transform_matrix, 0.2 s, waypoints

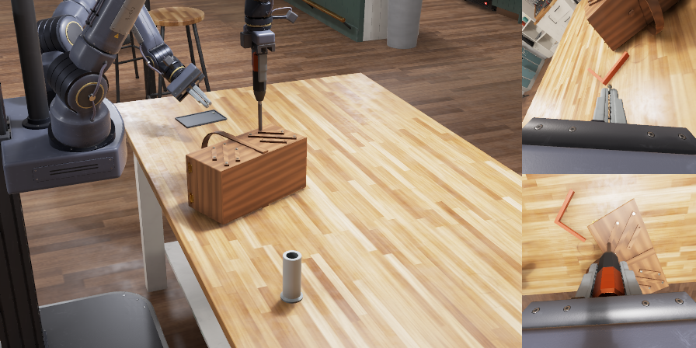R 522 -143 1074, 1 -1 -100, 0 -100 1, 32. L 461 169 898, 44 -77 -46, -78 -7 -63, 2. Base. Camera -83 -1859 1673, 30 85 -44, 94 -34 -1
right matrix: 1.000 -0.002 0.008 0.522 -0.002 -1.000 -0.009 -0.143 0.008 0.009 -1.000 1.074; gripper: 0.032
left matrix: -0.451 -0.776 0.441 0.461 -0.637 -0.066 -0.768 0.169 0.625 -0.627 -0.464 0.898; gripper: 0.002
base: 0.000 0.000 0.000

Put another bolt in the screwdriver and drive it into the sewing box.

right matrix: 1.000 -0.002 0.005 0.521 -0.002 -1.000 -0.006 -0.143 0.005 0.006 -1.000 1.070; gripper: 0.001
left matrix: -0.260 -0.850 0.459 0.454 -0.512 -0.282 -0.811 0.145 0.819 -0.446 -0.362 0.908; gripper: 0.000
